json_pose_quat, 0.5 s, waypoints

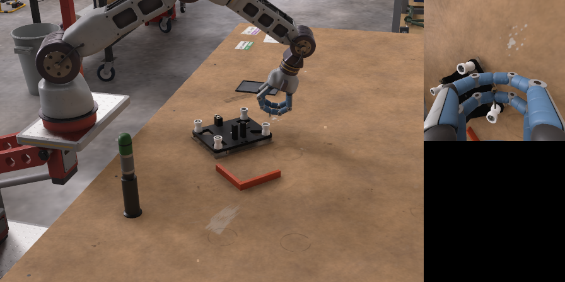R 842 269 65, -38 0 -92, 90 23 -37, 0, tips 19 -6 129, 18 5 129, -18 7 130, -18 -7 130. Base. Camera 1271 -1524 928, -29 84 -46, 95 31 -4
{"arm": {"position": [0.842, 0.269, 0.065], "rotation": [0.153, -0.609, -0.769, 0.121], "gripper": 0.000, "thumb": [0.019, -0.006, 0.129], "index": [0.018, 0.005, 0.129], "middle": [-0.018, 0.007, 0.130], "ring": [-0.018, -0.007, 0.130]}, "base": [0.000, 0.000, 0.000]}

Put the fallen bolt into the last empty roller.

{"arm": {"position": [0.813, 0.267, 0.082], "rotation": [0.192, -0.423, -0.861, 0.206], "thumb": [0.019, 0.000, 0.125], "index": [0.018, -0.005, 0.123], "middle": [-0.018, -0.005, 0.122], "ring": [-0.018, 0.005, 0.122]}}
